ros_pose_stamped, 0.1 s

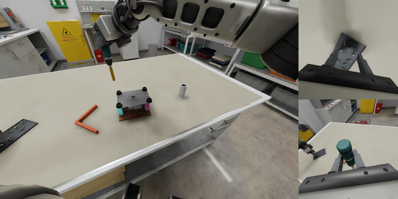R 474 265 325, 30 81 -50, 94 -35 0, 31. L 177 661 46, 0 0 -100, -24 97 0, 56. Base. Head 13 42. Camera 122 19 413, 73 17 -67, 22 -98 0
right_pose: {position: {x: 0.4738, y: 0.2645, z: 0.3251}, orientation: {x: -0.712, y: -0.495, z: -0.408, w: 0.285}}
right_gripper: {position: 0.0307}
left_pose: {position: {x: 0.1767, y: 0.6614, z: 0.0460}, orientation: {x: -0.123, y: 0.992, z: -0.001, w: 0.000}}
left_gripper: {position: 0.0563}
base: {forward: 0.0000, left: 0.0000, turn_left: 0.000}
head: {pan: 0.224, tilt: 0.729}

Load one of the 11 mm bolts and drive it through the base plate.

right_pose: {position: {x: 0.4726, y: 0.2658, z: 0.3259}, orientation: {x: -0.708, y: -0.497, z: -0.411, w: 0.287}}
right_gripper: {position: 0.0207}
left_pose: {position: {x: 0.1768, y: 0.6615, z: 0.0460}, orientation: {x: -0.124, y: 0.992, z: 0.000, w: 0.000}}
head: {pan: 0.222, tilt: 0.729}
